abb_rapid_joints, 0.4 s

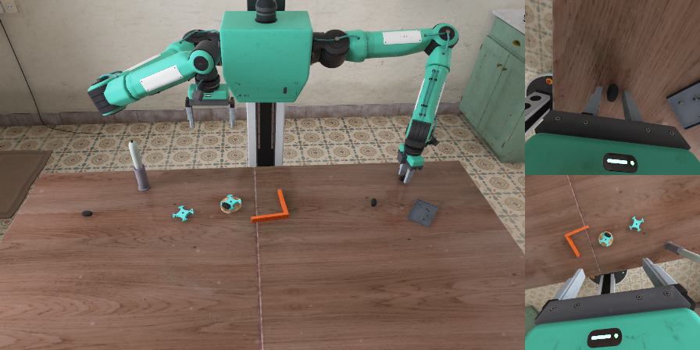R joints 85 39 -60 118 -80 115 -100, 474 -163 361, 0 0 -100, 0 -100 0, 110. L joints 53 98 -90 118 75 -55 -56, 329 540 22, 0 0 -100, 99 15 0, 38. Torso joints 626. Base. Camera 1443 -4 989, -76 -1 -65, 0 100 0
T_ROB_R: MoveAbsJ [85.3,39.1,-60.4,117.6,-80.4,115.2,-100.3], vmax, fine, tool0;
T_ROB_R: g_MoveTo 110.0;
T_ROB_L: MoveAbsJ [52.9,97.7,-90.0,117.9,75.2,-55.3,-56.3], vmax, fine, tool0;
T_ROB_L: g_MoveTo 37.7;
Set_torso [625.9];
Set_base [0.0,0.0,0.0];

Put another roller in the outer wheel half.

T_ROB_L: MoveAbsJ [52.6,97.3,-90.2,117.5,75.0,-54.8,-56.2], vmax, fine, tool0;
Set_base [0.1,0.3,0.0];
